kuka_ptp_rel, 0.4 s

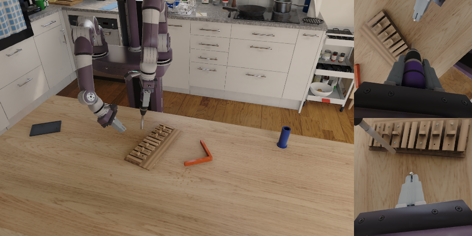R joints -21 54 23 69 53 45 68, 460 104 77, -18 54 -82, 98 6 -17, 2. L joints 9 9 27 108 16 34 96, 404 211 215, 6 -15 -99, -88 -48 2, 35. Torso joints 712. Base. Camera 1396 602 876, -79 -19 -58, -23 97 0

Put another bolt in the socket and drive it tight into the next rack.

R: PTP_REL {A1 9.13, A2 -4.57, A3 3.30, A4 3.81, A5 -5.92, A6 -0.04, A7 -15.51}
R: GRIP(0.3)
L: PTP_REL {A1 0.69, A2 -1.20, A3 1.28, A4 0.34, A5 7.28, A6 -0.03, A7 -7.60}
L: GRIP(25.6)
